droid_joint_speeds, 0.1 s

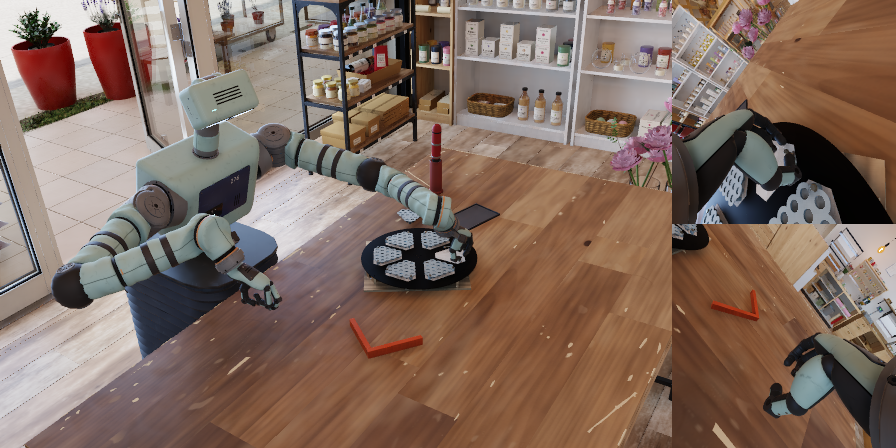R joints 56 85 -23 130 97 -91 77, 504 -260 147, 0 0 -100, 98 18 0, 18, tips 14 18 91, 14 60 92, 5 36 62. L joints 86 38 -51 53 87 -135 157, 695 290 37, -1 -3 -100, -10 -99 3, 8, tips 15 -25 90, 15 -54 92, 5 -36 62. Torso joints 124. Base. Camera 1402 -1101 1007, -55 68 -48, 80 59 -7

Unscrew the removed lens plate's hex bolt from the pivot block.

[0.00, 0.00, 0.00, 0.00, 0.00, 0.00, 0.00, 0.77, 0.000, 0.000, 0.000, 0.000, 0.000, 0.000, 0.000, 0.000, 0.000, -0.09, 0.13, 0.01, 0.30, -0.07, 0.10, -0.24, 0.90, 0.000, 0.000, 0.000, 0.000, 0.000, 0.000, 0.000, 0.000, 0.000, 0.000, 0.000, 0.000, 0.00]
